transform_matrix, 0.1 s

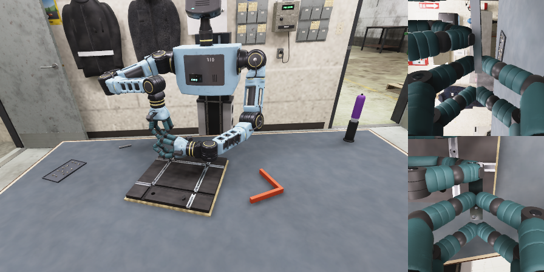R 380 -130 129, 0 1 -100, 0 -100 -1, 0, tips 19 -7 129, 19 7 128, -19 7 128, -19 -5 128. L 442 -125 114, 0 -100 2, -1 -2 -100, 0, tips 19 10 129, 19 -6 129, -19 -5 128, -19 5 128. Base. Camera 1133 282 548, -85 -25 -46, -26 96 -5
right matrix: 1.000 0.002 -0.002 0.380 0.002 -1.000 0.006 -0.130 -0.002 -0.006 -1.000 0.129; gripper: 0.000; thumb: 0.019 -0.007 0.129; index: 0.019 0.007 0.128; middle: -0.019 0.007 0.128; ring: -0.019 -0.005 0.128
left matrix: -1.000 -0.009 -0.004 0.442 0.004 -0.017 -1.000 -0.125 0.009 -1.000 0.017 0.114; gripper: 0.000; thumb: 0.019 0.010 0.129; index: 0.019 -0.006 0.129; middle: -0.019 -0.005 0.128; ring: -0.019 0.005 0.128
base: 0.000 0.000 0.000

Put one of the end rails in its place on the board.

right matrix: 1.000 -0.001 -0.001 0.380 -0.001 -1.000 0.004 -0.130 -0.001 -0.004 -1.000 0.129; gripper: 0.024; thumb: 0.019 -0.022 0.131; index: 0.019 0.022 0.131; middle: -0.019 0.022 0.131; ring: -0.019 -0.022 0.131
left matrix: -1.000 -0.008 -0.005 0.442 0.005 -0.016 -1.000 -0.124 0.007 -1.000 0.016 0.114; thumb: 0.019 -0.006 0.120; index: 0.019 0.017 0.113; middle: -0.019 0.017 0.114; ring: -0.019 -0.017 0.114
